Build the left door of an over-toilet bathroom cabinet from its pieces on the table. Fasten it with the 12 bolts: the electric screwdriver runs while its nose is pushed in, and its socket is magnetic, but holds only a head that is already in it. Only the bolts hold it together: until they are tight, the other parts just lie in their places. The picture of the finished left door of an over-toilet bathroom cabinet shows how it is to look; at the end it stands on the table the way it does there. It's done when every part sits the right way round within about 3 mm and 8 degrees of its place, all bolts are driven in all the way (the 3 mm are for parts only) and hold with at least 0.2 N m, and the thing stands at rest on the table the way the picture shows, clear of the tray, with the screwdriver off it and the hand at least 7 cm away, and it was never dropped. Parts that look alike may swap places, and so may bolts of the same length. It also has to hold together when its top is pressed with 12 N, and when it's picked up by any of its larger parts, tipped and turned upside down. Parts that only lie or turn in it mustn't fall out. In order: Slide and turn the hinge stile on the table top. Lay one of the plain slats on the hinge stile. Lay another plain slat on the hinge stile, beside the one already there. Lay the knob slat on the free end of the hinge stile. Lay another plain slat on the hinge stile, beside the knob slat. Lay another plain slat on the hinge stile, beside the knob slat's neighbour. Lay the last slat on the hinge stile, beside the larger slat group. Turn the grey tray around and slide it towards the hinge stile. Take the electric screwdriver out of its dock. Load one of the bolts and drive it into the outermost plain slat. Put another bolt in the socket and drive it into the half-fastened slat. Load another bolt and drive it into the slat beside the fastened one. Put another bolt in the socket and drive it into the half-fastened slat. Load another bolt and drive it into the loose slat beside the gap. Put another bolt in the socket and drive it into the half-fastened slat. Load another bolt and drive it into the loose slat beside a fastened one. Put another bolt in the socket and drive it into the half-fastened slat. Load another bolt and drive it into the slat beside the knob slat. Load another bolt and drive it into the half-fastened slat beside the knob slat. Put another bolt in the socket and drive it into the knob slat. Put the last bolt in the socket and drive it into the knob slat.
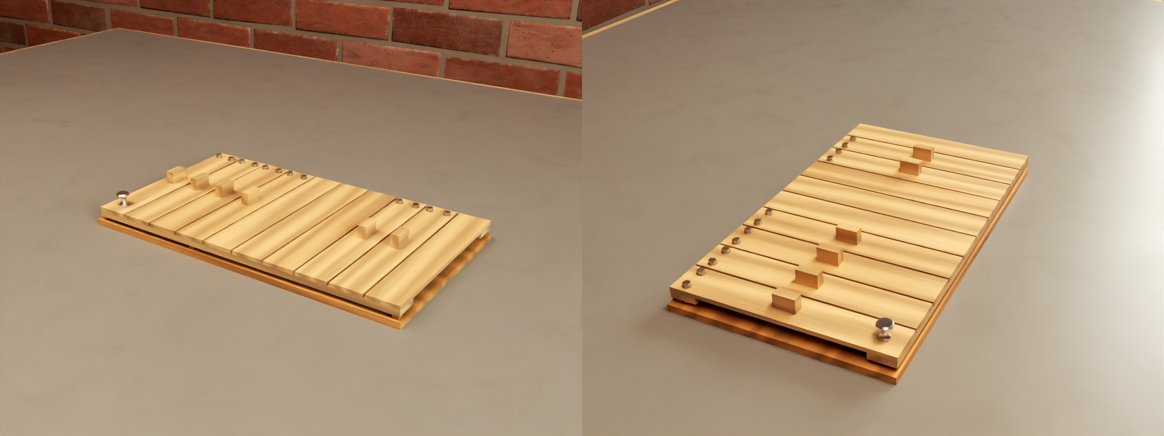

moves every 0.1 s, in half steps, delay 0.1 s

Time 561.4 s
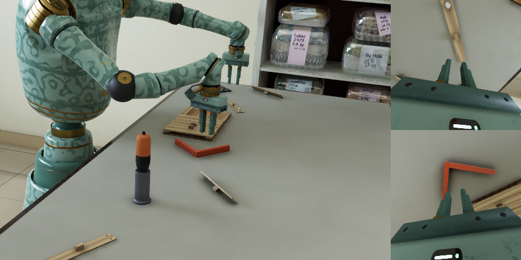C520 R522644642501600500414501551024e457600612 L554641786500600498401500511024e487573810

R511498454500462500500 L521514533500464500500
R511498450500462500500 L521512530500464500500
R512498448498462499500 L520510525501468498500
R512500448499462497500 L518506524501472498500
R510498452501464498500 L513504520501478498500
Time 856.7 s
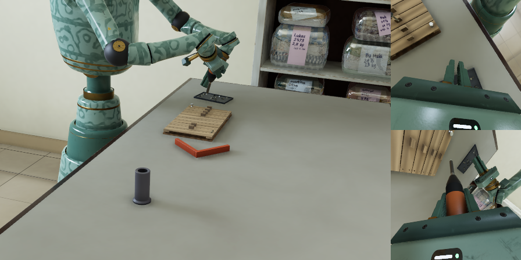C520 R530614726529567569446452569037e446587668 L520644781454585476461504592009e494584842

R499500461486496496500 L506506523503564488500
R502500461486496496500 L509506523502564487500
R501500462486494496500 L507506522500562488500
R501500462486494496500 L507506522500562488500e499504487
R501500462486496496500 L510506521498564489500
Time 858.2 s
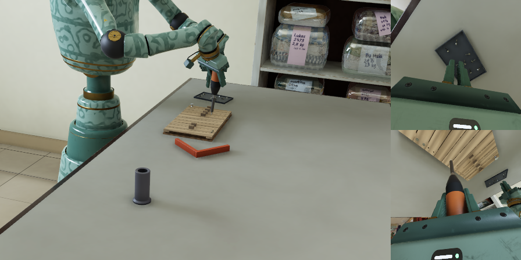C520 R532616695531586542433489573037e445578657 L529649797492598521599504516009e490586845

R501500469487496494500 L508510513488564500500
R500500471488496497500 L508512513487564501500
R501502469489496498500 L506514513489564502500
R501508477494498498500 L506514513489564502500
R499514483497498498500 L506516513490562505500
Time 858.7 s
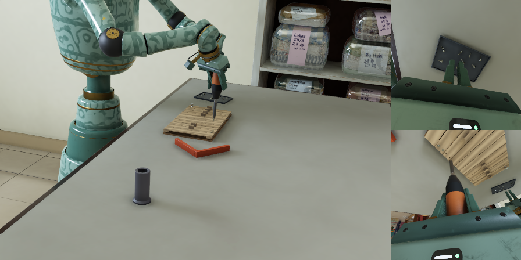C520 R532617687532588534430498572037e444577655 L531652800500599513593504463009e488586851

R498516492497500498500 L504514512490556505500
R498514496 L503512509491550503500
R498512499 L503508507492540502500
R498510499 L502504504494528501500
L501502503497516501500
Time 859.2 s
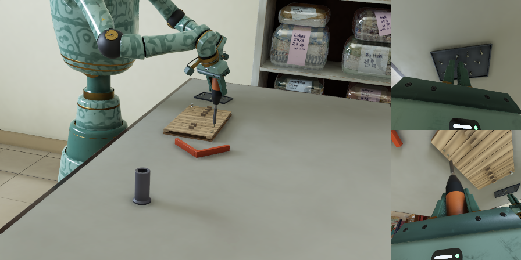C520 R532621685533589532430501571037e443578656 L533655802501600503564502423009e487584856

hold
hold
hold
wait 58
R499498502 L500500500
R499502504 L500504500
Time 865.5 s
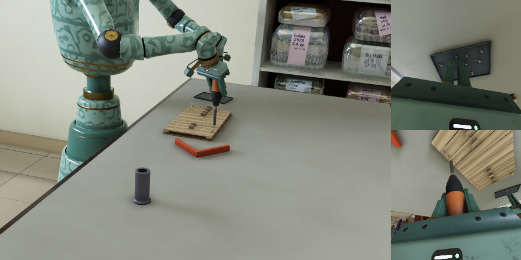C520 R532622684533589532430501571037e443579656 L533656803501600502558501419009e487584856

R499504504 L500508500
R498504503 L499510502
R498500503 L500508500500498500500
L498506499
L498506499
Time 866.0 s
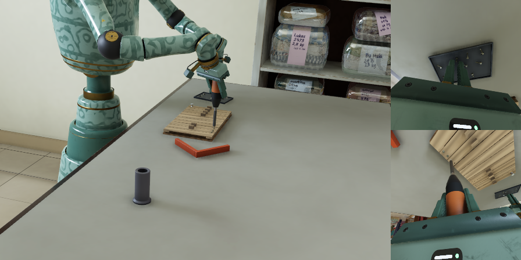C520 R532623685533589532430501571037e443579657 L533658803500600502559502419009e486585855

L498506499
L498504499
L497504501
L499506502
L502506501
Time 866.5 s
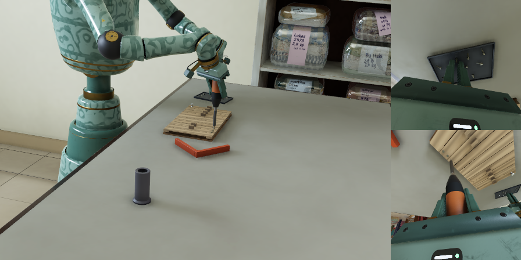C520 R532623685533589532430501571037e443579657 L533660802500600502559502419009e486585855

L502506501
L500504500
L497504501
L500498500
hold
hold
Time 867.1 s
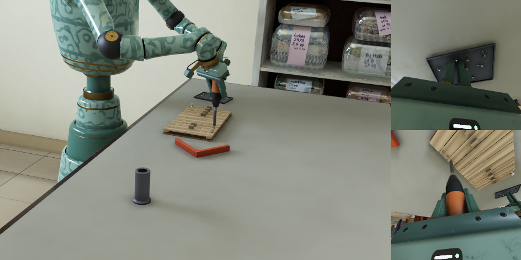C520 R532623685533589532430501571037e443579657 L533661802500600502559501419009e486586854

L497500501
hold
hold
L499498502500500500497
hold
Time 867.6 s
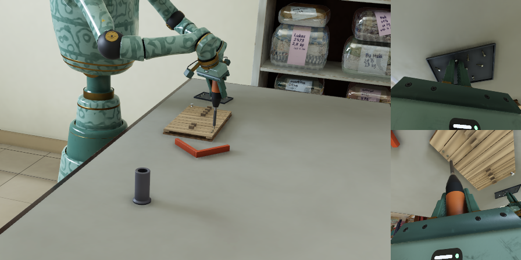C520 R532623685533589532430501571037e443579657 L533661802500600502559501419009e486586854

hold
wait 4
L498498499
hold
hold
hold
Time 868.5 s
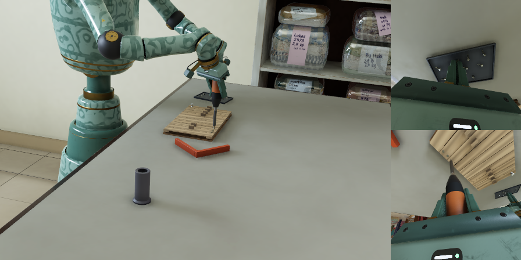C520 R532623685533589532430501571037e443579657 L533661802500600502559501419003e486586854

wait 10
R497502501
R497506501
R500510500
R500510500
R500510500 L500500500
hold
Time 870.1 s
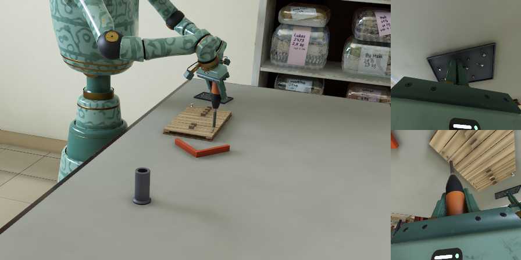C520 R532625685533589532430500571037e443580657 L533660803500600502559501419003e486586854

hold
hold
R497498501
R497502501 L499492502500500500495
R498504499 L499478502
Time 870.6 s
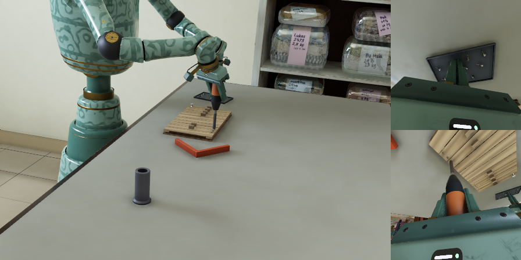C520 R532626686534589532430501571037e443580657 L533661802500600502559501419003e486586854

R498508499 L498464496499502497500
L497450483501504496500
R499508502 L493450467503510492500
R500508500 L491466444504518486500
R498508499 L488484420506524480500
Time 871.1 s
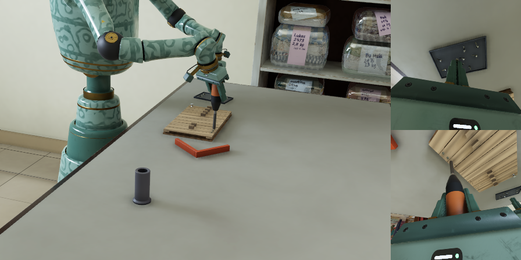C520 R532627686534589532430501571037e443580658 L532650798506600503555499416002e488584854

R498508499 L485494406505528477500
R498510499 L482498403505528477500
L484498404505528477500
L486496405505528477500
L485496406505528477500
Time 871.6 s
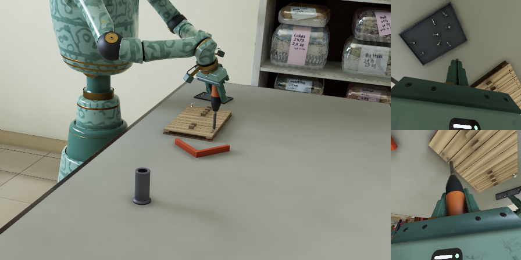C520 R532627685534588532430501571037e443581658 L528649776525597504534495406002e489589841

R499510502 L482498407505528477500
L480500410504528479500
L481500409504528479500
L483498405505528477500
R498508499 L485498406505528477500
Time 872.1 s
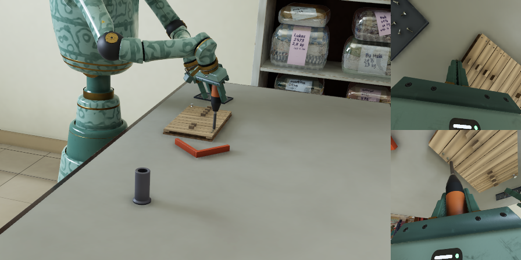C520 R532627686534589532430501571037e443581658 L524648751544590500507496400002e489592823

L486498412504526479500
L488506427504522483500
R499510502 L489524455502514489500
L493534478499508494500
L499532494
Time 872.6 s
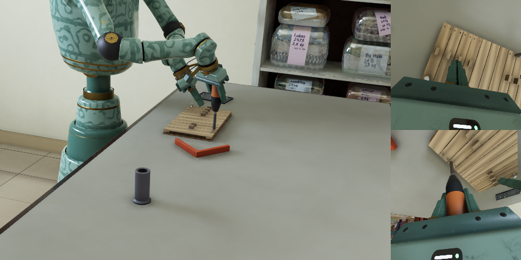C520 R532628685534588532430501572037e443581658 L520651730559581493486501401002e486591805

L501522498
L503516499
L501512498
hold
R500510500
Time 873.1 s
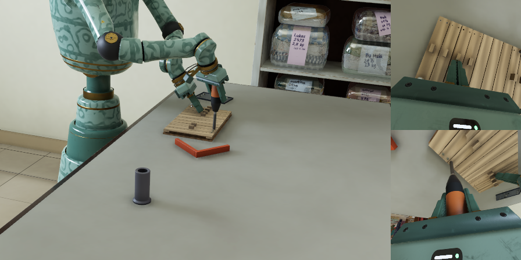C520 R532628686534588532430501571037e443581658 L520655729560580491485500401002e486591805

hold
R498510499
hold
R500510500
hold
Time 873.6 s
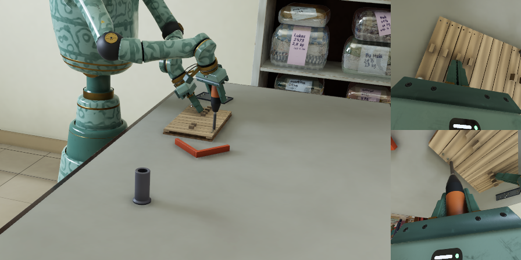C520 R532628686534588532430501571037e443581658 L520655729560580491485500401002e486591804

R500512500
hold
hold
hold
hold
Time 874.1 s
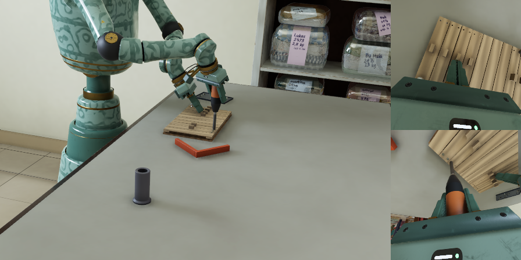C520 R532628686534589532430501571037e443581658 L520655729560580491485500401002e486591804

hold
hold
hold
hold
hold
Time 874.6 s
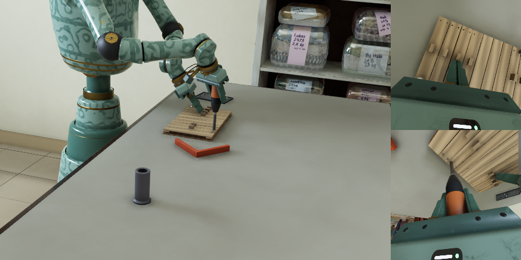C520 R532628686534589532430501571037e443581658 L520655729560580491485500401002e486591804

hold
R498512499
hold
hold
R500512500
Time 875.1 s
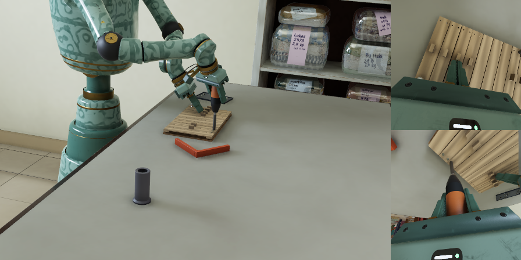C520 R532628686534588532429501571037e443581658 L520655729560580491485500401002e486591804

hold
hold
R500510500
R500504500
R500498500
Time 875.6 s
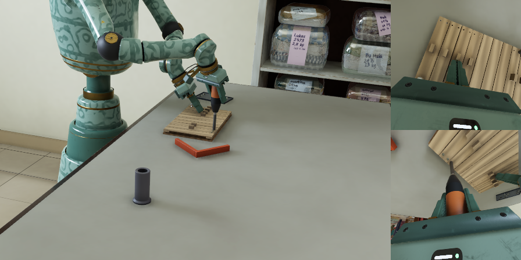C520 R532628686534589532430501571037e443581658 L520655729560580491485500401002e486591804

R498494499
R498490499
R498486499
R499480497
hold
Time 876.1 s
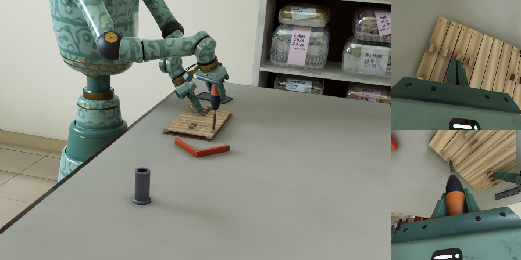C520 R532626685534589532430501571037e443580657 L520655729560580491485500401002e486591805

hold
hold
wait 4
R502496501 L502508501
R501482503 L502500501
R501470510501498503500 L501488503
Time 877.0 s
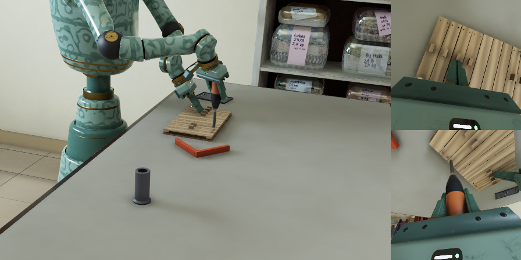C520 R532624685533589532430501571037e443580657 L520655729559580491485500401002e486591805

R501470534502496508500 L499472504
R506474561504494512500 L496464509501500496500
R510476583503492517500 L497470515499500490500
R513474594504492519500 L501480520498500482500
R512472599506492520500 L504490524496500476500
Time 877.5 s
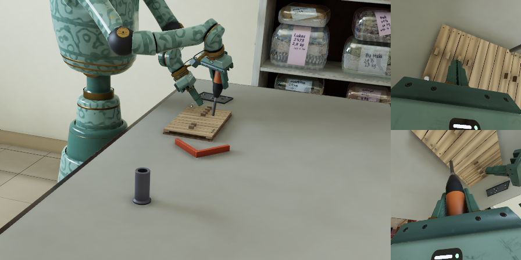C520 R535617702520591536427490567037e455575663 L520647732564576490485500401002e486592809

R509474599506490520500 L500498529498500475500
R505474601506490520500 L499500528496500473500
R504474603506492520500 L500502529496500473500
R505476601506492520500 L499500528496500476500
R507478595505490518500 L498498525497500479500
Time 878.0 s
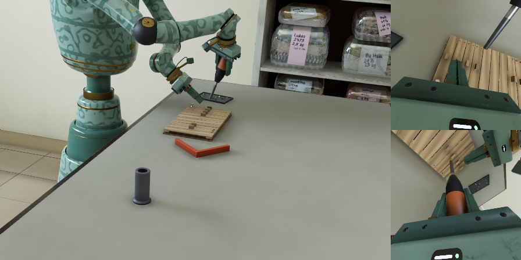C520 R537611729499591542425471560037e471568680 L521647739580559488485500401002e484595816

R506486583505492515500 L499498521498500482500
R500498567504494512500 L498500518498500484500
R492514538503498507500 L498500513499500487500
R486524515501500503500 L497500508499500490500
R490516501
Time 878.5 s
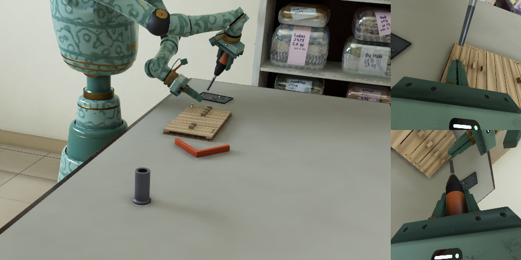C520 R537612744489589544426463556037e477565693 L521647743587548487485501401002e482596819

hold
R500498500
hold
hold
hold
hold
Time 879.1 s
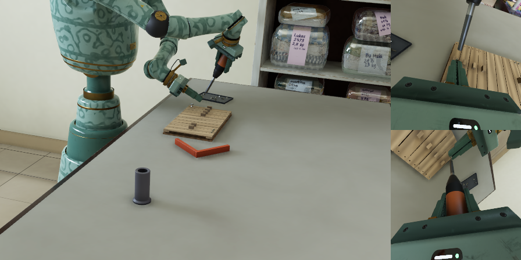C520 R536614744488589544426463556037e476566693 L521647743587547487485501401002e482596819

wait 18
L499498502500500500509
L503492502501500503500
L506484502500500507500
L510480499501500510500
L509480497502500508500
L507480497
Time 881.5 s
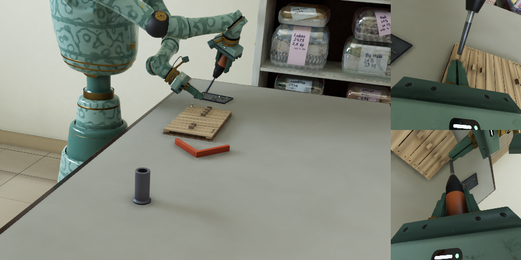C520 R536614744488589544426463556037e476566692 L522644743585552487485500401002e484595820

L506484499
L508486498
L511482498
L509484497498500492500e509494497
L508486498498500484500
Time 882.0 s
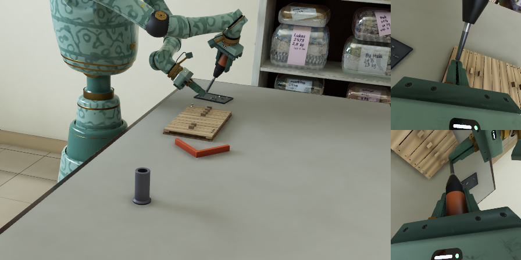C520 R537613744489589544426463556037e476566692 L524641743584553487485501401003e486594821

L507488500498500484500
hold
L502490501
L500492500499498497509
L501492498
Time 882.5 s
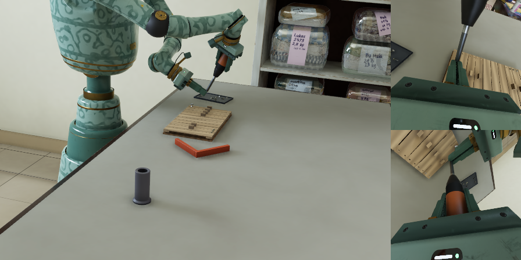C520 R537613744489589545426462556037e476566692 L524640743587548486484501401003e486594820

R500498500500500500500 L500498500500500500500
hold
R497500501
hold
hold
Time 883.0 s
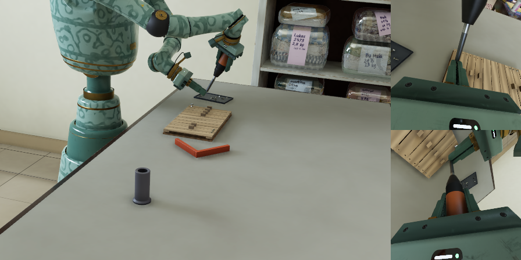C520 R537612744489589545426463556037e476566692 L524640743587548487484501401003e486594820

L500496500
hold
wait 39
R499496502500500500500 L502498501499500497514
R500492500 L502498501499500497507
R502488501 L497496501500500500500
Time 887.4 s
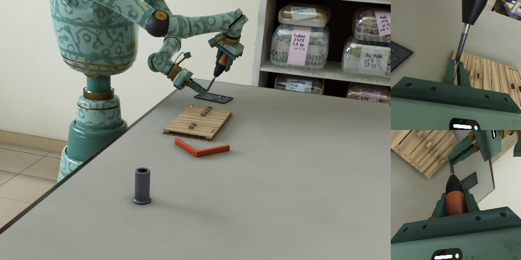C520 R537612744489589545426462555037e476566692 L524640743587547487484501401017e486594821

R504486501 L490496501500500500497
R506486499 L483492503500500500500
R508482498 L474486507501502503497
R510478492501500498500 L480486516505504508500
R508474484501502496500 L498494525508508513500
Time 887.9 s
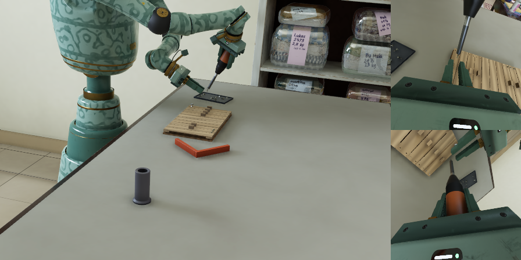C520 R539608743489588545426462555037e478563693 L520637745585550486483502402014e485595823

R504484469498502492500 L515498536510512518496
R498498456497504491500 L521500545512516525509
R493508445498506489500 L523504549515518529500
R493510438497506486500 L524508551515518529497
R493512433497506486500 L524510554515516529497
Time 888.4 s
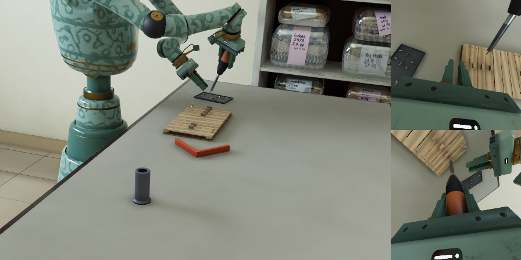C520 R539608731500590543425472559037e472567681 L525639756570569482468508406006e494585838

R492512432495506485500 L524512554515516529500
R492510432495508485500 L523516553515518529500e532444542
R491508430495508485500 L521518552516518530500
R492510428495506485500 L523518556516518530500
R490512427495506485500 L524518559514518530500
